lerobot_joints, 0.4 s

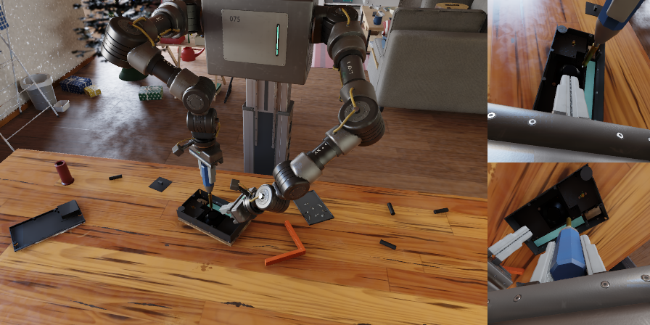R joints 98 5 -121 104 -58 0 39, 454 -65 178, 0 0 -100, -53 -85 0, 34. L joints 71 20 -114 73 -20 30 -132, 510 6 102, -20 -76 -61, -97 25 0, 1. Torso joints 827. Base. Camera 1221 291 892, -75 -23 -62, -28 96 -2
{"right_j1.pos": 97.6, "right_j2.pos": 4.7, "right_j3.pos": -121.3, "right_j4.pos": 104.5, "right_j5.pos": -58.3, "right_j6.pos": -0.3, "right_j7.pos": 39.3, "right_grip.pos": 31, "left_j1.pos": 71.5, "left_j2.pos": 19.5, "left_j3.pos": -113.8, "left_j4.pos": 73.5, "left_j5.pos": -20.3, "left_j6.pos": 30.3, "left_j7.pos": -132.1, "left_grip.pos": 0, "t1.pos": 826.6, "forward.pos": 0.0, "left.pos": 0.0, "turn_left.pos": 0.0}

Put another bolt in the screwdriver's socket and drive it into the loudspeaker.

{"right_j1.pos": 97.3, "right_j2.pos": 4.5, "right_j3.pos": -121.4, "right_j4.pos": 104.3, "right_j5.pos": -58.3, "right_j6.pos": -0.5, "right_j7.pos": 39.3, "right_grip.pos": 0, "left_j1.pos": 71.5, "left_j2.pos": 19.6, "left_j3.pos": -113.8, "left_j4.pos": 73.6, "left_j5.pos": -20.3, "left_j6.pos": 30.2, "left_j7.pos": -132.1, "left_grip.pos": 5, "t1.pos": 826.7, "forward.pos": 0.0, "left.pos": 0.0, "turn_left.pos": 0.0}
